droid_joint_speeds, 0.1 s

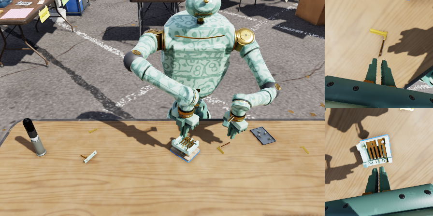R joints 110 19 -108 79 -106 92 -109, 567 -100 904, 0 0 -100, 66 75 -1, 5. L joints 62 26 -54 96 110 -136 -135, 502 140 826, -4 -2 -100, -88 -48 5, 11. Torso joints 261. Base. Camera 1359 -204 1695, -78 1 -63, 1 100 0

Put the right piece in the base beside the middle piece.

[0.02, 0.00, 0.00, 0.01, 0.00, 0.01, 0.00, 0.93, -0.34, -0.14, 0.23, -0.09, -0.38, 0.00, -0.26, 0.94, -0.005, 0.000, 0.000, 0.00]
